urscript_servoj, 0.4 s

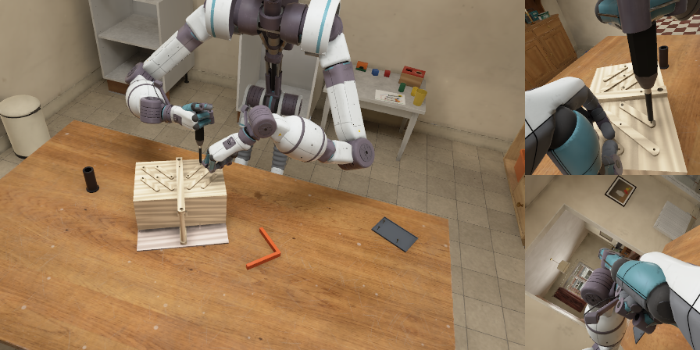R joints 29 45 -22 122 129 -50 21, 465 -47 381, -57 82 7, 82 57 2, 0, tips 84 118 99, 32 46 76, 7 44 71. L joints 47 30 -39 124 49 -81 23, 544 -23 202, -17 -20 -96, -77 64 0, 0, tips 24 -46 133, 27 -71 136, 9 -54 93. Torso joints 516. Base. Camera 1587 381 1150, -74 -17 -65, -29 95 8
servoj([0.5128, 0.7846, -0.3857, 2.1237, 2.2510, -0.8734, 0.3629]) # right
rq_move(255) # right
set_thumb([0.084, 0.118, 0.099]) # right
set_index([0.032, 0.046, 0.076]) # right
set_middle([0.007, 0.044, 0.071]) # right
servoj([0.8191, 0.5214, -0.6806, 2.1617, 0.8575, -1.4153, 0.4099]) # left
rq_move(255) # left
set_thumb([0.024, -0.046, 0.133]) # left
set_index([0.027, -0.071, 0.136]) # left
set_middle([0.009, -0.054, 0.093]) # left
set_torso([0.516])
set_base([0.000, 0.000, 0.0000])

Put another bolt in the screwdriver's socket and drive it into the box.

servoj([0.5157, 0.7880, -0.3832, 2.1266, 2.2514, -0.8738, 0.3665]) # right
set_index([0.032, 0.048, 0.074]) # right
set_middle([0.007, 0.047, 0.069]) # right
servoj([0.8181, 0.5215, -0.6807, 2.1618, 0.8572, -1.4148, 0.4099]) # left
rq_move(254) # left
set_thumb([0.024, -0.047, 0.133]) # left
set_index([0.027, -0.070, 0.136]) # left
